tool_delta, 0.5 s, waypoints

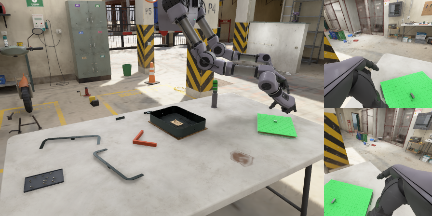R 632 461 1145, 18 86 47, 90 5 -43, 71, tips 15 -13 123, 26 104 125, 5 44 74, -11 40 66, -27 38 59. L 756 464 1467, -19 86 -47, -95 -5 29, 72, tips 15 12 123, 26 -104 124, 5 -44 75, -11 -40 66, -27 -38 60. Base. Camera 641, 0 37 93, 100 1 0

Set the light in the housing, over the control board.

R439505616500500500499t500501501i500502500m500500500r500500500l500500500 L432496615500500499501t500500500i500500500m500500500r500500500l500500501 B500500500
